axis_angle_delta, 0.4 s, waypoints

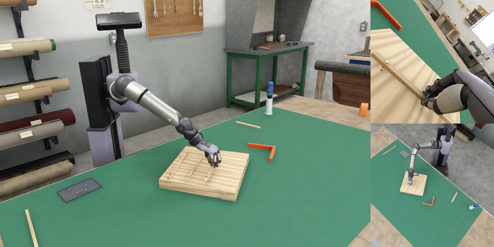R 544 -487 65, 12 4 -99, 94 -32 10, 0, tips 13 32 105, 20 43 105, 5 45 105, -9 35 51. Base. Camera 576 -1525 654, -13 92 -37, 99 12 -4

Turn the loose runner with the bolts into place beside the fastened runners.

thumb: 0.1 0.4 -0.1; index: 0.0 -0.2 -0.1; middle: -0.1 -0.2 -0.1; ring: 0.0 0.0 0.1
base: 0.0 0.0 0.0
